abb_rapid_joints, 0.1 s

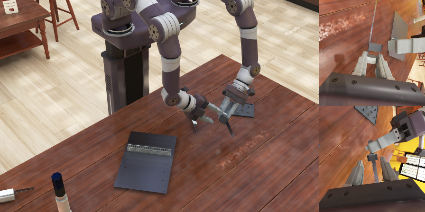R joints 3 59 42 77 116 54 -95, 485 -47 140, 41 71 -58, 17 56 81, 45. L joints -2 74 19 72 82 45 69, 488 16 110, 6 -70 -71, -63 -58 52, 27. Torso joints 859. Base. Camera 1261 -1045 1218, -57 52 -64, 67 75 1
T_ROB_R: MoveAbsJ [2.6,59.1,41.9,76.6,116.2,53.9,-95.3], vmax, fine, tool0;
T_ROB_R: g_MoveTo 44.7;
T_ROB_L: MoveAbsJ [-2.3,74.4,18.8,71.7,81.8,45.3,68.8], vmax, fine, tool0;
T_ROB_L: g_MoveTo 26.6;
Set_torso [859.1];
Set_base [0.0,0.0,0.0];

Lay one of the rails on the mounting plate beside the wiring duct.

T_ROB_R: MoveAbsJ [2.1,59.7,41.7,76.0,116.6,53.8,-95.0], vmax, fine, tool0;
T_ROB_L: g_MoveTo 18.1;
